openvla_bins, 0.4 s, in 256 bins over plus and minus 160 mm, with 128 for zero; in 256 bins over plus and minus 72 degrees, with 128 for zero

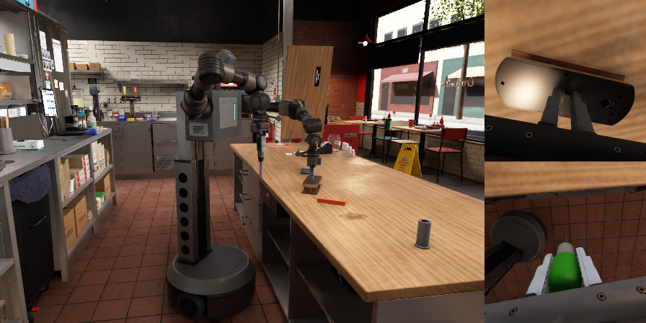R 85 -58 1503, 4 98 20, 32 18 -93, 35. L 387 89 1846, 0 98 20, 35 -19 92, 16. Base. Camera 1272, 0 -98 -19

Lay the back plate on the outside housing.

128 128 128 128 128 128 0 128 125 127 128 128 128 38 128 128 128
